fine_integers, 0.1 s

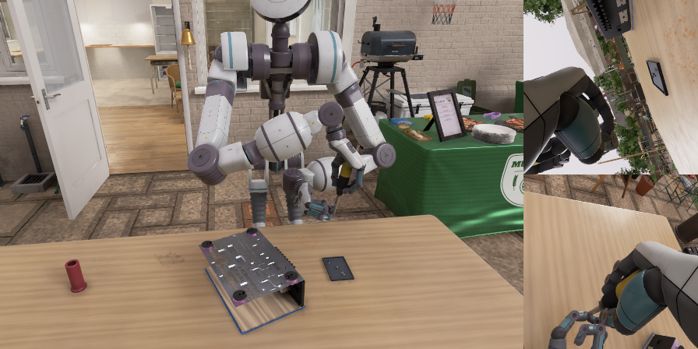R 463 148 250, -12 -20 -97, 66 71 -23, 25, tips 21 34 153, 35 77 154, 9 80 154. L 458 133 128, 57 81 -16, -82 54 -16, 0, tips 25 -51 133, 28 -67 135, 9 -54 83. Base. Camera 1485 -258 782, -90 11 -42, 13 99 -1
46333,14824,24988,-11237,-28746,3601,2461,2108,3359,15269,3462,7743,15418,895,7977,15352,45796,13348,12848,-9404,14948,5853,0,2468,-5061,13285,2821,-6658,13451,899,-5432,8349,0,0,0

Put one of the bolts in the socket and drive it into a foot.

46232,14926,24986,-13747,-27879,3718,967,2534,6564,14163,3133,6205,14900,759,6461,14737,45772,13351,12868,-9402,14949,5853,3,2504,-5255,13243,2869,-6360,13260,899,-5432,8283,-1,9,0
